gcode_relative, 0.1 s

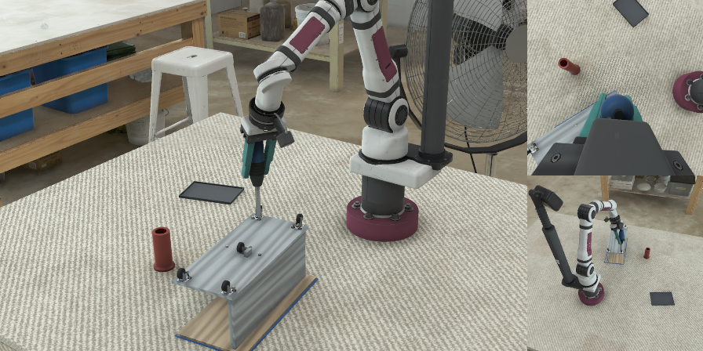R 324 -120 235, -16 -34 -93, -88 47 -2, 33. Camera 1475 824 887, -71 -57 -41, -61 79 -3

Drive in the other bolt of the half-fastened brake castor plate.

G91 G1 X0.0 Y0.0 Z0.0 A0.0 B0.0 C0.0 S23.0
